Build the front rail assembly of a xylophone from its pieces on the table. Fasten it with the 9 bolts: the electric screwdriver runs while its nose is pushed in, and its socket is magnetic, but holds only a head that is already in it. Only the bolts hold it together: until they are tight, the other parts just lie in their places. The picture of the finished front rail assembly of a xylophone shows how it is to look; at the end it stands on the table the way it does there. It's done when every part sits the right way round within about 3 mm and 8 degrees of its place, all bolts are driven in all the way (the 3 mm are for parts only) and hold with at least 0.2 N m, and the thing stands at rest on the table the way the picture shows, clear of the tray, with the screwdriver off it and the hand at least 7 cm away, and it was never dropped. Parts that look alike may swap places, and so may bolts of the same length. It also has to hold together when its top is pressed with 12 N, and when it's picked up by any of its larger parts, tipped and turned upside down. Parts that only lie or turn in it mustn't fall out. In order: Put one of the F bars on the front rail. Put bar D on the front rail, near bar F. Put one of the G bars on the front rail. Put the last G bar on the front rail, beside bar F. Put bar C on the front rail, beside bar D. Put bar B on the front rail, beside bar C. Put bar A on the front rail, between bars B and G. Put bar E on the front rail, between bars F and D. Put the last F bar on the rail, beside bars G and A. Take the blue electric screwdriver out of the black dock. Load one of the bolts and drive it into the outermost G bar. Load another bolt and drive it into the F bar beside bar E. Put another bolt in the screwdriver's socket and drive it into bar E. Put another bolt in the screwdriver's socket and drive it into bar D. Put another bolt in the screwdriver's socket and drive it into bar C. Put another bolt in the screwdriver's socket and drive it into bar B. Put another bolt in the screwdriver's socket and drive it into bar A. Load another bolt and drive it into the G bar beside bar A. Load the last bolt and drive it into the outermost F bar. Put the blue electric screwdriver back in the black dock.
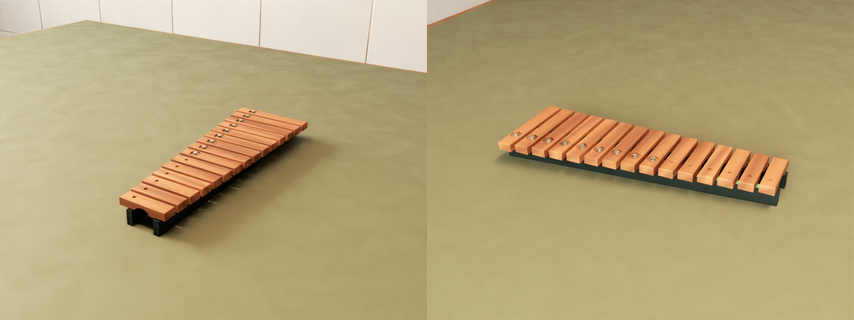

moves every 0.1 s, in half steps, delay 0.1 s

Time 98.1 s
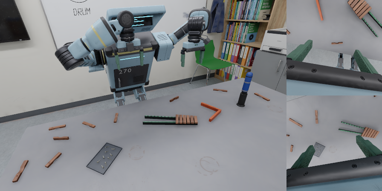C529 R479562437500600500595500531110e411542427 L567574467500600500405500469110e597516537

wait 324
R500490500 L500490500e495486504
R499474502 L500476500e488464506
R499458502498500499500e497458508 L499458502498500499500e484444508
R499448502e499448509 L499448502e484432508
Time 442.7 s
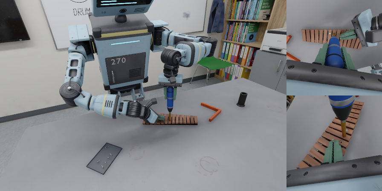C529 R520637425572558538547500412002e407583414 L528602420501600501404500529033e587550470

L500492500
L500486500
L500474500
L500462500
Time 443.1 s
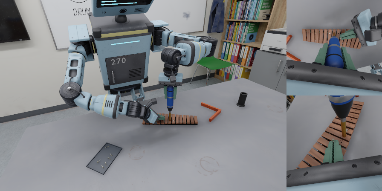C529 R520637425572558538547500412002e407583414 L528600421500600501404500529033e587549470

R498500499 L500456500e501472498
R497496498 L500448500
R490484493502500494500 L497444498
R484474488508500486500 L489446495
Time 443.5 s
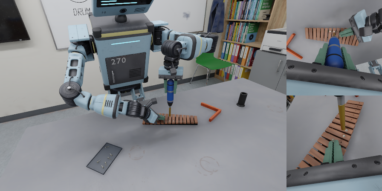C529 R520636425572558538547500412002e405583414 L528590420500600500404500529033e587543469

R475468480515500476500 L479452492
R469462471519500464500 L469462488
R470464466522500456500 L458470482
R476468468523500455500 L452476480
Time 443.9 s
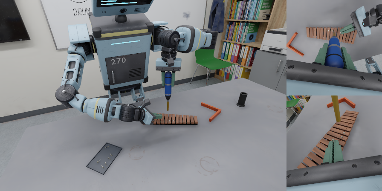C529 R514628419582538543547500412002e397592421 L523581418500600500404500529033e582539464

R490476480517500466500 L456482483
R502486494511500478500 L465484487
R509496501 L475488490
R509502504502500497500 L485492494
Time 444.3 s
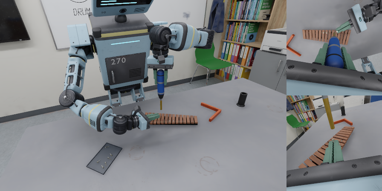C529 R512624416587514546547500412002e399599426 L514577415500600501404500529033e575537458

R508502503 L492496497
hold
hold
hold
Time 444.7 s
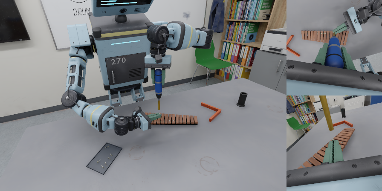C529 R514624416588513546547500412002e400599427 L512577414500600501404500529033e574537457

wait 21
L499502502
L500508503e505498504
L503516507
L503520507
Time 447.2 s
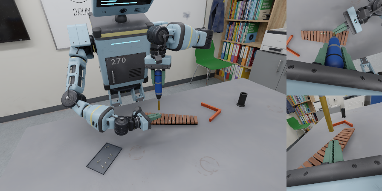C529 R513624416588513547547500412002e399599427 L512578414500600500404500529033e575537458

L502520504
L502516501
R500498500 L502510501
L499504502
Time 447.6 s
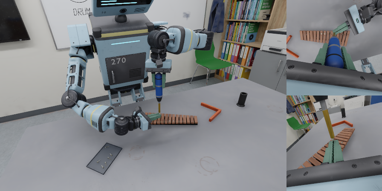C529 R514624416588513546547500412002e399599427 L513583415500600501404500529033e576540458

L499502502
hold
hold
L500502500
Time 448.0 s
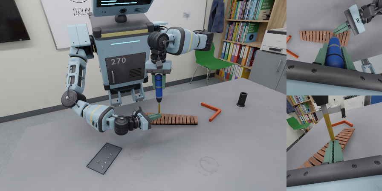C529 R514624416588514546547500412002e399599427 L513583415500600500404500529033e576540458

L502502501
hold
L500502503
L498502503
L497502500
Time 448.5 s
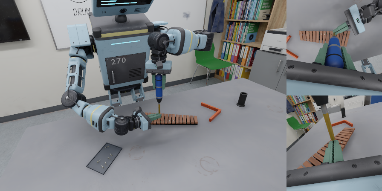C529 R514625416587514547547500412002e399599427 L513583416500600500404500529033e576540459

hold
L500500497
hold
L503502500
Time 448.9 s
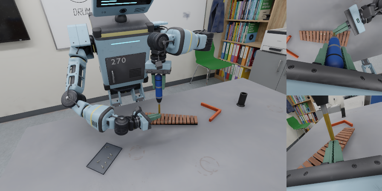C529 R514625416587514546547500412002e399599427 L513583415500600501404500529033e575540458

L504502501
hold
hold
hold
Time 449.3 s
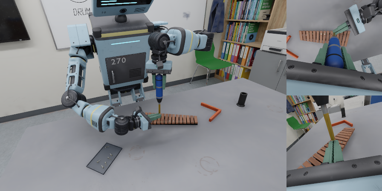C529 R514625416587514546547500412002e399599427 L513583415499600501404499529033e576540459

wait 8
L500498500
L499494502
L499492502
hold
hold
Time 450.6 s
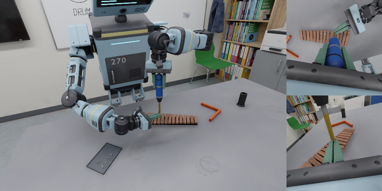C529 R514624416588513547547500412002e399599427 L513583416500600501404500529033e576540459

L500500500
L500502500
hold
L500500500
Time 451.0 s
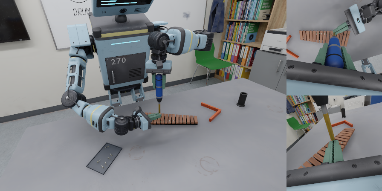C529 R514624416588513546547500412002e399599427 L513583416500600501404500529033e576540459

hold
L500500500
L502500501
hold
L499500502
L497500500
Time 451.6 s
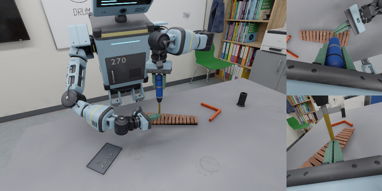C529 R514624416588514546547500412002e399599427 L513583416500600500404500529033e576540459

L496500499
L497500498
L500500497
L502500497
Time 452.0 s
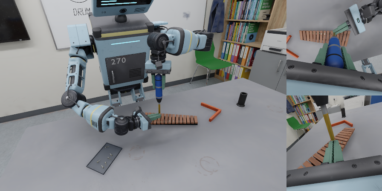C529 R513624416588514546547500412002e399599427 L513583415501600501404500529033e575540458

L506500499
hold
hold
hold
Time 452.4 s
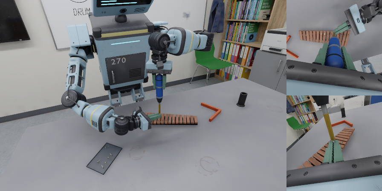C529 R514624416588514546547500412002e399599427 L513583415499600501404499529033e576540459

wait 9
L500502500
L497508500
L496510502
L497510500
R500494500 L499510502
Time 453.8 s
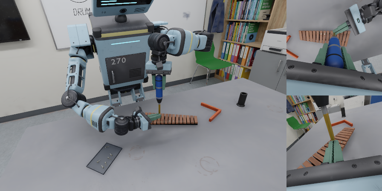C529 R513625416587514546547500412002e399599427 L513584415500600501404500529033e576541458

hold
L500504500
L500498500
L500494500
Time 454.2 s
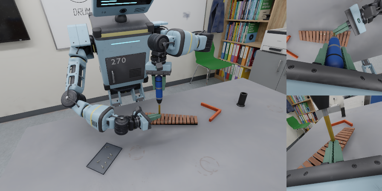C529 R513625416588514546547500412002e399599427 L513585415500600501404500529033e576541458

L500494500
hold
hold
hold
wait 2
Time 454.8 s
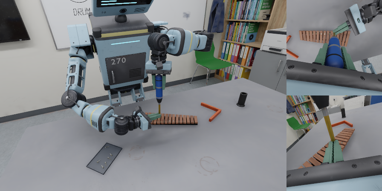C529 R513624416588513546547500412002e399599427 L513584415500600501404500529033e576541458

hold
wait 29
R500500500500500500514
R500500500500500500513
hold
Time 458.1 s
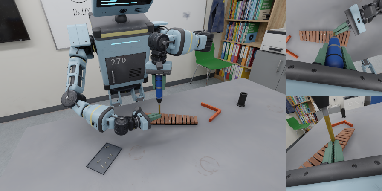C529 R513624416588513546547500412015e399599427 L513584415500600501404500529033e576541459

hold
hold
R494500498
R487498493
R476496485503504500500
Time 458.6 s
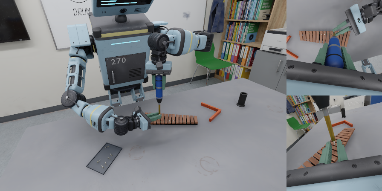C529 R512624416588513546547500412015e398599427 L513584415500600501404500529033e576541459

R466492478506512499500 L503498502
R455488467516524499500 L510502507
R448482455524538498500e425504522 L518508513
R446480449532552501500 L525514516
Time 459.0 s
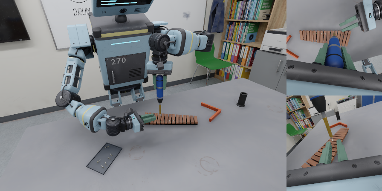C529 R503621408595508531531510405015e386599429 L515585417500600500404500529033e578541460

R442478443538562503500 L532518518
R439480441541566505500 L532520518e528506526
R436488442546566508500 L527524514
R436496442548564512500 L517524510
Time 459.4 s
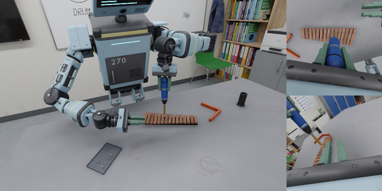C529 R490618396599511487483540410015e367596435 L522590420500600500404500529033e584544465

R436502442549564518500 L508524506
R433508442548562522500e465398443 L503518502
R431512445548558525503 L501510498
R430516450550554526500 L500504500
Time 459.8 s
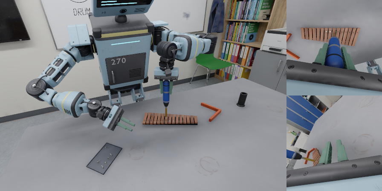C529 R476619384581536453441561447018e359576425 L523594421500600501404500529033e584546467

R431516452552552530493
R430518457553550533500
R434522462554548534500
R434528465559548535500
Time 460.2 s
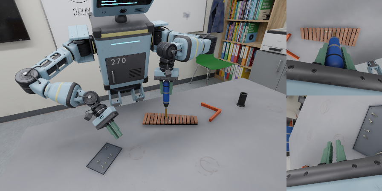C529 R460623374548572450417555498011e361562417 L523595421500600501404500529033e584546467

R435532468562544537500
R436536473562540537500
R439538475561538535500
R450540481555532530503
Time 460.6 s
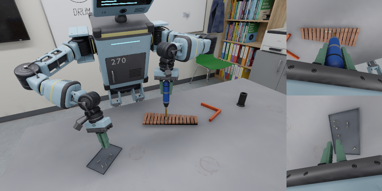C529 R446631368512597479413521544011e371556410 L523595421500600500404500529033e584546467

R465540487541522522500
R477538494527512514496
R490528497513506507500
R497516498
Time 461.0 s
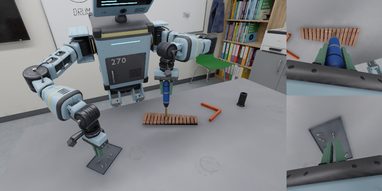C529 R440639366500600501417499556009e380559408 L523595421500600501404500529033e584546467

hold
hold
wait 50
R500502500 L500500500
R500506497 L500502500
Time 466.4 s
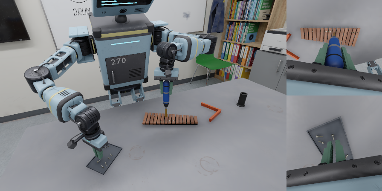C529 R440640366500600501417499556009e380559408 L523595421500600501404500529033e584546467

R498512496500498500500 L500508500
R496516495 L500510500
R496518495500498500500 L502510501
R498516496 L500506500
